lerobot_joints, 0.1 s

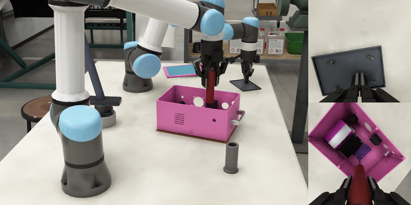R joints 32 4 106 110 90 92, 414 -44 211, 0 0 -100, 87 50 0, 37. L joints -26 21 116 136 90 170, 583 524 29, -2 0 -100, -27 96 0, 2. Camera 427 -1422 690, -14 91 -38, 99 15 -2
{"right_j1.pos": 31.8, "right_j2.pos": 4.4, "right_j3.pos": 105.7, "right_j4.pos": 109.7, "right_j5.pos": 90.1, "right_j6.pos": 91.9, "right_grip.pos": 43, "left_j1.pos": -25.6, "left_j2.pos": 21.5, "left_j3.pos": 115.8, "left_j4.pos": 136.2, "left_j5.pos": 90.3, "left_j6.pos": 170.0, "left_grip.pos": 2}

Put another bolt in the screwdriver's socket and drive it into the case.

{"right_j1.pos": 31.8, "right_j2.pos": 4.5, "right_j3.pos": 105.9, "right_j4.pos": 110.1, "right_j5.pos": 90.1, "right_j6.pos": 91.9, "right_grip.pos": 32, "left_j1.pos": -25.6, "left_j2.pos": 21.5, "left_j3.pos": 115.8, "left_j4.pos": 136.2, "left_j5.pos": 90.3, "left_j6.pos": 170.0, "left_grip.pos": 1}
